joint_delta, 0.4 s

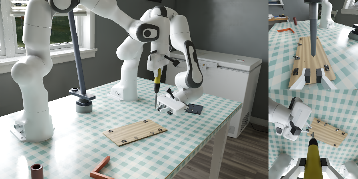R joints 32 9 20 112 -4 58 46, 432 100 298, 1 1 -100, 13 -99 -1, 29. L joints -11 31 19 131 62 72 23, 447 134 94, -40 -87 -29, -91 41 0, 12. Camera 1085 -1031 635, -55 78 -31, 81 59 5

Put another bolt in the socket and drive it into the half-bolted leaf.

R476475502542511482331471 L561470511564555326488499
